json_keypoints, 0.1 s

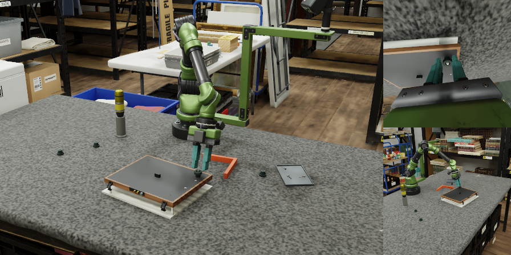R 413 233 80, 31 1 -95, 0 100 1, 26. Camera 1615 794 731, -84 -41 -36, -44 90 1
{"arm": {"points": [375.5, 231.7, 194.5, 412.7, 210.1, 80.1, 412.7, 256.1, 80.7]}}

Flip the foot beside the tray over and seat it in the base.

{"arm": {"points": [375.5, 231.7, 194.7, 412.7, 210.1, 80.3, 412.7, 256.1, 80.9]}}
